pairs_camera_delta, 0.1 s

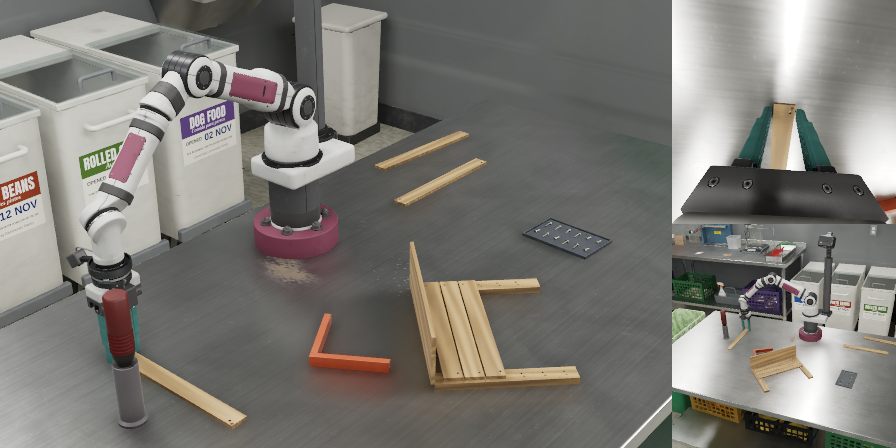R -355 211 1676, 3 89 46, 66 -37 65, 35. Camera 952, -3 -89 -45

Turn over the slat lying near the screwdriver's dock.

position x=+0 y=+0 z=+0 grip=-3
